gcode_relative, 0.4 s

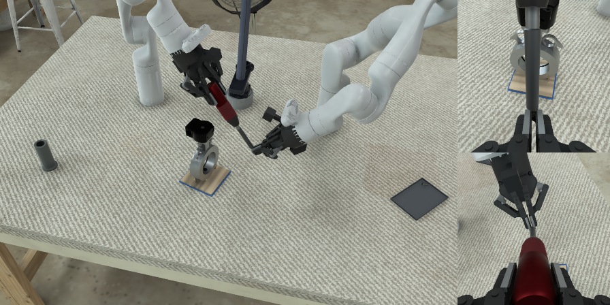R 409 17 341, 5 55 -84, 93 -33 -16, 35. L 417 146 179, -6 -73 -68, -100 8 1, 4. Camera 1250 253 989, -69 -16 -70, -23 97 0

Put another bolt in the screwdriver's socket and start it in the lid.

T1 G91 G1 X0.3 Y1.0 Z-0.5 A0.2 B2.1 C-4.1 S24.6
T2 G91 G1 X2.9 Y2.2 Z2.6 A0.0 B0.0 C0.0 S4.9
